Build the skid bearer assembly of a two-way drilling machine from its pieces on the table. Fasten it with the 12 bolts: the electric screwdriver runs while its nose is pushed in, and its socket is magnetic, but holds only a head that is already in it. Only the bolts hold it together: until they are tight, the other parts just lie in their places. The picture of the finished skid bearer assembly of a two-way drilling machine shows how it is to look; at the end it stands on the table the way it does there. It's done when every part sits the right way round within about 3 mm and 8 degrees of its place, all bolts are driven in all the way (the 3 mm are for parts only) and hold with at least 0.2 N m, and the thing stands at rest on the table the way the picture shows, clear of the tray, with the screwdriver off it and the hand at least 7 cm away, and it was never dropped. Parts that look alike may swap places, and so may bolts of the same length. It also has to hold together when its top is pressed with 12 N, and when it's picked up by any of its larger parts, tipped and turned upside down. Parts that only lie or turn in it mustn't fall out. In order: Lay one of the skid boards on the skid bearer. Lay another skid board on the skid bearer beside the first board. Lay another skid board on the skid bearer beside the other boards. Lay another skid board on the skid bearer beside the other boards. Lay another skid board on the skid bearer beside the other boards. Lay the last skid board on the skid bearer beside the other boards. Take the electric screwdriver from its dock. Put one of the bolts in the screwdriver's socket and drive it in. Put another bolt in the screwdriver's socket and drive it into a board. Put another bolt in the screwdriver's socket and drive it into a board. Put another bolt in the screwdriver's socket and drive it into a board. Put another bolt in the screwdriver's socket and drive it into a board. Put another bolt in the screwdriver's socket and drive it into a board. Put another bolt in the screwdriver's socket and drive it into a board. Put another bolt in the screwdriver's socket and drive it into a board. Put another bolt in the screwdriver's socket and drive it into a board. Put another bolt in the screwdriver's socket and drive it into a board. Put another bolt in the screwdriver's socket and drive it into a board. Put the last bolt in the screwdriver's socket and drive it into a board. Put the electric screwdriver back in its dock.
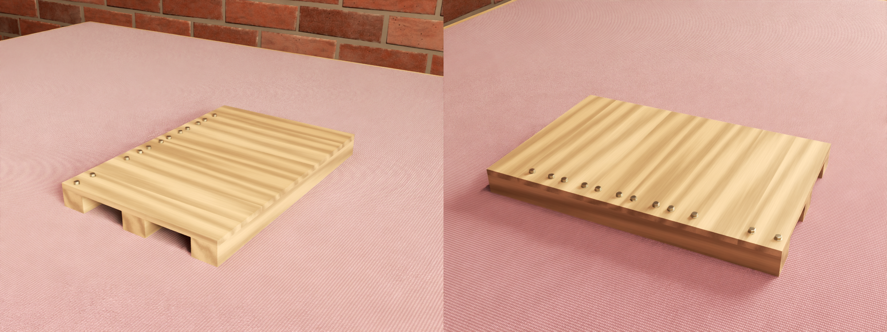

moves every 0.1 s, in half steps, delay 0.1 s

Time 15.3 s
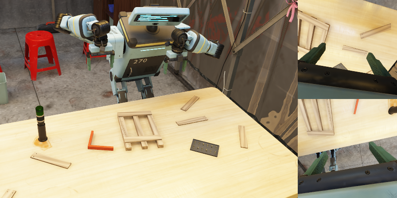C533 R456702629500600500409500458110e400664679 L557719666500600500591500542110e618695703

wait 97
R496502499
R485510495500502500500
R471520492500506500500
R457530489498508500500
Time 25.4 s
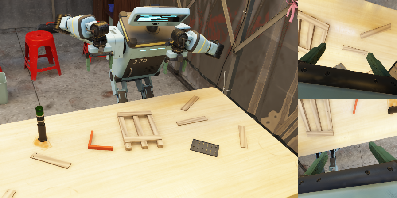C533 R453704628500600500408500460110e398667679 L558719666500600500591500542110e618695703

R448540484498508500500
R442554483500510500500e466558507
R444568486500510500500
R450578487500508500500
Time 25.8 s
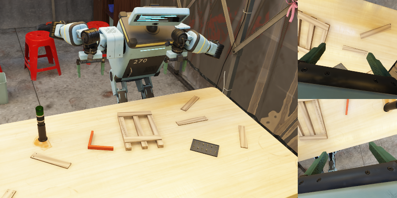C533 R442714625500600499406500466110e392676680 L557719666500600500591500542110e618695703

R458588487502506500500e474588496
R470594485
R487596487502500500500
R504594491502498500500e501594484
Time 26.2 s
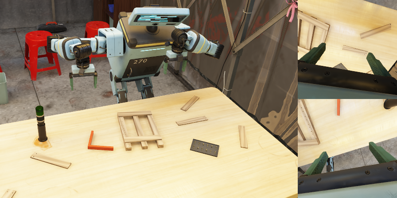C533 R435733622501600500405501469110e387696679 L557719666500600500591500542110e618695703

R518590492502494500500e511586480 Le500498500
R530582492502492500500e517582477
R541566489498490500500 Le502494500
R547556490498490502500e530560476
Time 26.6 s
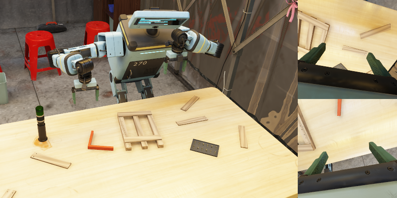C533 R440753620501600501407501464110e389718674 L557718667500600500591500542110e618694704

R540552496500490502500
R533536497498492502500
R523518497498494502500
R513508499
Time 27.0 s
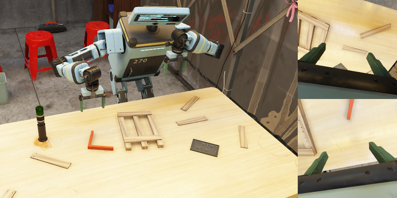C533 R447761619500600500409500459110e394727671 L557719666500600500591500542110e618695703

R504504499
hold
hold
hold
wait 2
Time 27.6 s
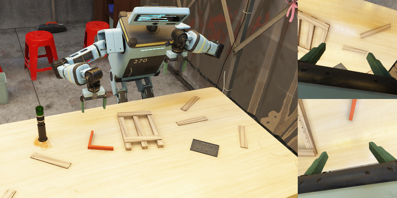C533 R448762619499600500409500458110e395729670 L557719666500600500591500542110e618695703

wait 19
L502502498500498500460
L508512493500488500460e508492508
L515526487500476500460e517482516
Re500504500 L525544479500460500472e523472524
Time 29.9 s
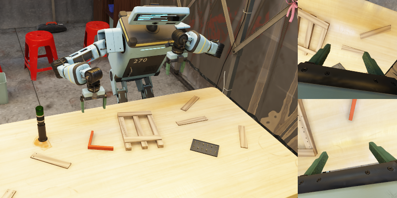C533 R448762619499600500409500458110e395727671 L559722665500600500586500551072e620693705

L533562470500446500500e525478524
L541576462500432500500
L544574457498424500500
L548588457500420500500e517536506
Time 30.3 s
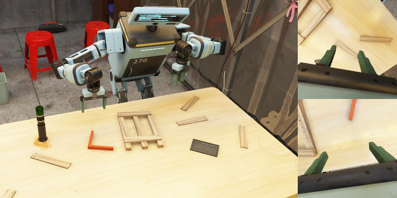C533 R448762619499600500409500458110e395729670 L567737657500600500552500585058e624694708

Re498494502 L550590458500420500500
L550586458498420500500
L548582459498422500500
L540578466500432500500e502554498
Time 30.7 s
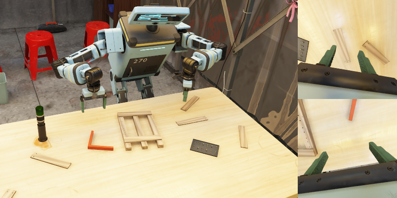C533 R448762619499600500409500458110e395728670 L578756648500600500495499600058e626702708

L533562470500444500500
R500498500 L523544478498460500500
L514526485498476500500
L506512493
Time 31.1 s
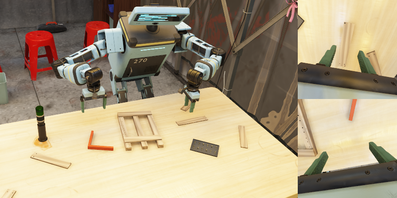C533 R448762619499600500409500458110e395729670 L584766643500600500465499594058e626709708

L502502498500498500500
hold
hold
L500500500 E502500
E516503
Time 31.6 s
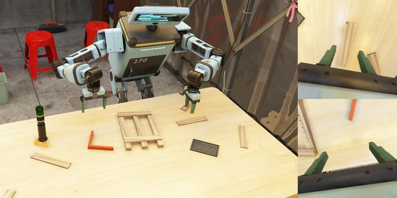C533 R448762619499600500409500458110e395729670 L584767643500600500462499593058e625709708

E536508
E551511
E546510
hold
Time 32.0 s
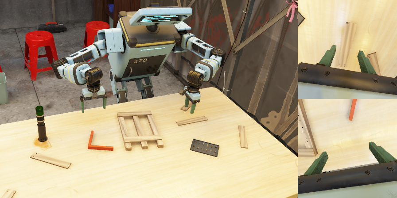C533 R448762619499600500409500458110e395729670 L584767643500600500462500593058e625709708

hold
hold
hold
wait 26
L500502500500500500494
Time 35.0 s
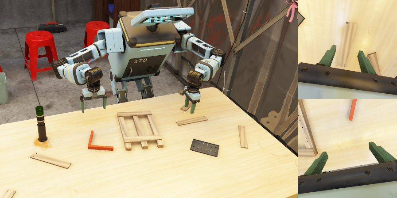C533 R448762619499600500409500458110e395729670 L584767643500600500462499593058e625709708

L504510502
L511522505
L522540510
L530554512
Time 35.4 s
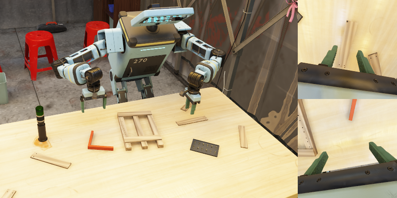C533 R448762619500600500409500458110e395729670 L586770644500600500462500593052e626711708

L530564512
L527564513e517526517
L517556510
L511542505
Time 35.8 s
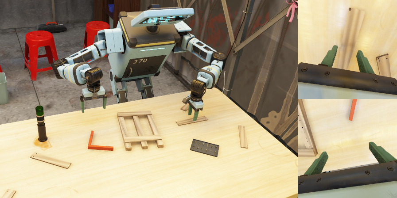C533 R448762619499600500409500458110e395729670 L592785647500600501462499593052e630718712

L504526502
L500516500
L501506498
L500502500
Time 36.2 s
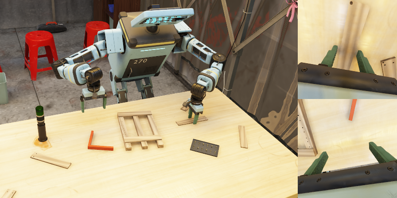C533 R448762619499600500409500458110e395729670 L593789647500600500462499593052e630720713

hold
L500500500500498500460
L500500500500498500460
L500500500500500500460
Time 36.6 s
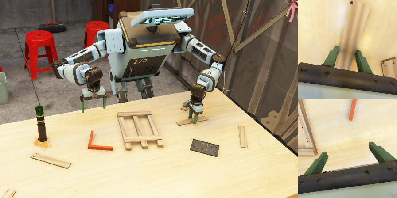C533 R448762619499600500409500458110e395729670 L593789647500600500461499592039e630721713

L500500500500500500490
L500500500500500500490
L500500500500500500490
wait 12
R500500500500500500460
R507496503500502500460e501494498 L500494500
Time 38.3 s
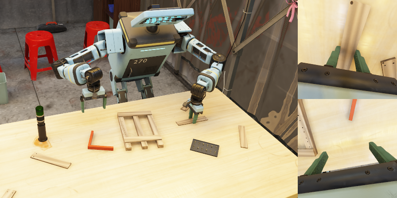C533 R448762619499600500409500458108e395729670 L593789647500600500462499592038e630721713

R516490508500506500460 L500488500
R533480513498512499463e511494485 L500474500
R552472522500518500500e519492474 L497462501499502502500
R566460529501524498500e528490463 L491446500494504508500
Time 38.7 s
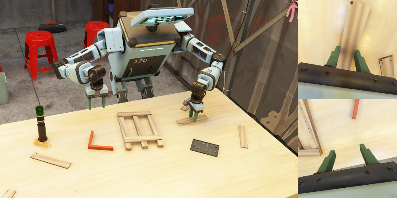C533 R454759621500600499407499464058e396728668 L592785647500600500462500592038e630719713

R575456533502528496500e538490456 L482438505492506518500
R582452536506530492500e538482456 L470428508484510530500
R587448536510530483500e533474462 L456422510478514543500
R589448537518530471500e521470474 L447420515472516551500
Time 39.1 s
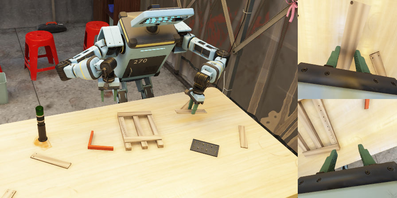C533 R471749628504600502401504484056e404726659 L587771648482598491467503595038e635715717

R591448536527530460500e511478485 L444416516468518556500
R593446537534530450500 L441414517463518556500
R595444538539530445500 L444410516460516557500
R594446539543528445500 L445408519460516557500
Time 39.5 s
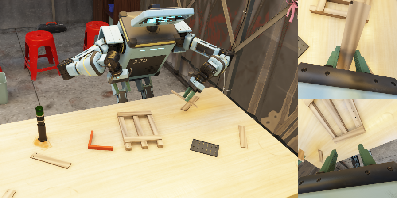C533 R493736638541589520409539515056e408722655 L574750652440574471477518595038e646721733

R595442542545526446500e510536502 L446404521459514556500e517542550
R592442540547522447500 L447404524457510555500
R591440538549520448500 L450404523455508554500
R590438535552518449500 L456412519458508549500
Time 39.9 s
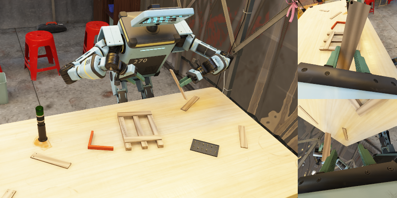C533 R513723647575556536434559546056e411730655 L562729657415533460473539588038e648731743

R588436534554514450500 L464424516463506542500
R580440533551510453500 L473442512471502533500
R566446529545508459500 L482462509481500522500
R548460520534506470500 L490480507490500513500
